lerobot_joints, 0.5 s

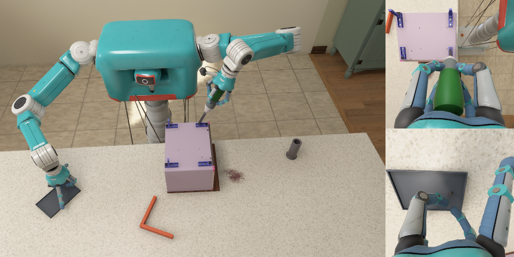R joints 52 53 -42 86 70 -96 -64, 517 -343 33, 0 0 -100, -14 99 0, 9, tips 0 -11 111, 97 0 108, 0 11 111, -95 0 110. L joints 90 93 -55 125 -51 84 -77, 334 260 313, 1 -35 -94, -71 -66 23, 27, tips 0 22 122, 21 0 123, 0 -18 122, -21 0 122. Torso joints 366. Base. Camera 1139 148 1088, -65 2 -76, 5 100 -1
{"right_j1.pos": 51.8, "right_j2.pos": 53.2, "right_j3.pos": -41.6, "right_j4.pos": 86.0, "right_j5.pos": 69.6, "right_j6.pos": -95.7, "right_j7.pos": -63.8, "right_grip.pos": 7, "right_thumb_x.pos": 0.0, "right_thumb_y.pos": -11.4, "right_thumb_z.pos": 110.8, "right_index_x.pos": 96.7, "right_index_y.pos": 0.0, "right_index_z.pos": 108.2, "right_middle_x.pos": 0.0, "right_middle_y.pos": 11.2, "right_middle_z.pos": 110.8, "right_ring_x.pos": -94.9, "right_ring_y.pos": 0.0, "right_ring_z.pos": 109.8, "left_j1.pos": 90.3, "left_j2.pos": 92.9, "left_j3.pos": -55.4, "left_j4.pos": 124.6, "left_j5.pos": -50.8, "left_j6.pos": 84.4, "left_j7.pos": -77.3, "left_grip.pos": 22, "left_thumb_x.pos": 0.0, "left_thumb_y.pos": 22.5, "left_thumb_z.pos": 121.8, "left_index_x.pos": 20.8, "left_index_y.pos": 0.0, "left_index_z.pos": 122.6, "left_middle_x.pos": 0.0, "left_middle_y.pos": -18.2, "left_middle_z.pos": 122.0, "left_ring_x.pos": -20.8, "left_ring_y.pos": 0.0, "left_ring_z.pos": 122.3, "t1.pos": 366.2, "forward.pos": 0.0, "left.pos": 0.0, "turn_left.pos": 0.0}

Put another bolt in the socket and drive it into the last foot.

{"right_j1.pos": 51.6, "right_j2.pos": 53.1, "right_j3.pos": -41.7, "right_j4.pos": 85.9, "right_j5.pos": 69.5, "right_j6.pos": -95.5, "right_j7.pos": -63.9, "right_grip.pos": 7, "right_thumb_x.pos": 0.0, "right_thumb_y.pos": -11.3, "right_thumb_z.pos": 110.7, "right_index_x.pos": 96.7, "right_index_y.pos": 0.0, "right_index_z.pos": 108.4, "right_middle_x.pos": 0.0, "right_middle_y.pos": 11.4, "right_middle_z.pos": 111.0, "right_ring_x.pos": -96.0, "right_ring_y.pos": 0.0, "right_ring_z.pos": 108.8, "left_j1.pos": 103.5, "left_j2.pos": 73.0, "left_j3.pos": -60.3, "left_j4.pos": 122.6, "left_j5.pos": -57.8, "left_j6.pos": 97.8, "left_j7.pos": -57.3, "left_grip.pos": 10, "left_thumb_x.pos": 0.0, "left_thumb_y.pos": -1.4, "left_thumb_z.pos": 108.9, "left_index_x.pos": -19.2, "left_index_y.pos": -4.0, "left_index_z.pos": 91.6, "left_middle_x.pos": 2.0, "left_middle_y.pos": 19.8, "left_middle_z.pos": 90.0, "left_ring_x.pos": 17.2, "left_ring_y.pos": -4.0, "left_ring_z.pos": 93.3, "t1.pos": 368.1, "forward.pos": 0.0, "left.pos": 0.0, "turn_left.pos": 0.0}
